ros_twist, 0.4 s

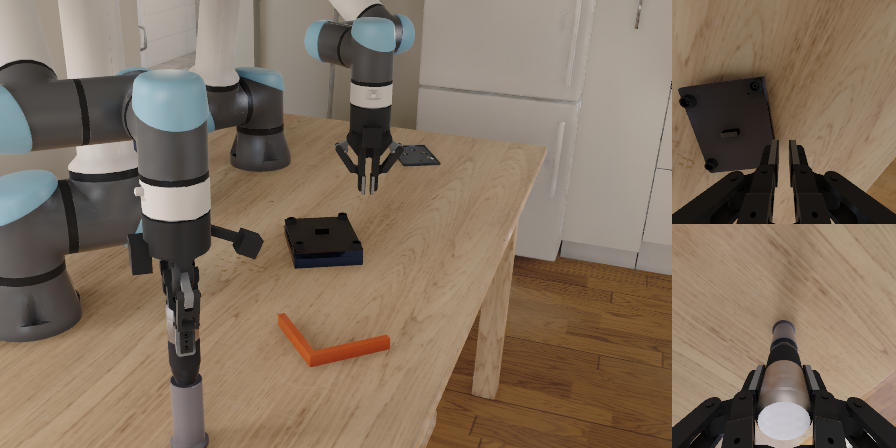R 443 -597 167, 0 -1 -100, 64 -77 0, 37. L 457 57 133, 0 0 -100, 92 40 0, 10. Camera 890 -1310 658, -31 86 -39, 94 35 2

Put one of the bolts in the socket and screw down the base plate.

right_twist: {linear: {x: 0.000, y: 0.000, z: 0.000}, angular: {x: 0.00, y: 0.00, z: 0.00}}
right_gripper: {position: 0.028}
left_twist: {linear: {x: -0.011, y: 0.229, z: -0.010}, angular: {x: 0.01, y: -0.02, z: 0.48}}
left_gripper: {position: 0.010}
